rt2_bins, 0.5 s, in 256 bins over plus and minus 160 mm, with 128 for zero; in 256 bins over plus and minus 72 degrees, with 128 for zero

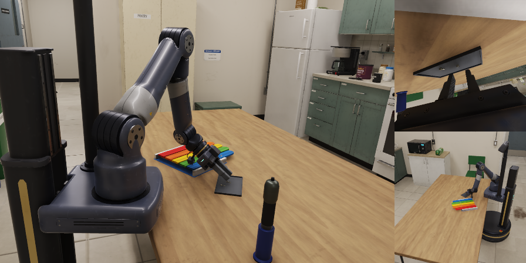R 407 234 35, 73 -29 -61, 37 93 0, 28. Base. Camera 234 -770 522, 5 95 -30, 100 -4 4

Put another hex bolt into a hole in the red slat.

0 127 129 124 128 128 130 224 128 128 128
